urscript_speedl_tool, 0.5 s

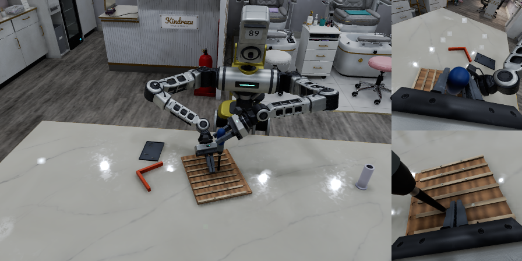R 77 908 1012, 20 67 -71, -96 0 -26, 2. L 94 734 1016, -84 51 -15, -17 0 99, 34. Base. Camera 940, 0 57 82, 100 0 0

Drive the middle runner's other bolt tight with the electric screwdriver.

speedl(in_tool([0.000, 0.000, 0.000, 0.00, 0.00, 0.00]), a=5) # right
rq_move(241) # right
speedl(in_tool([-0.005, -0.001, 0.004, 0.00, 0.00, 0.00]), a=5) # left
rq_move(254) # left
set_base([0.000, 0.000, 0.000])
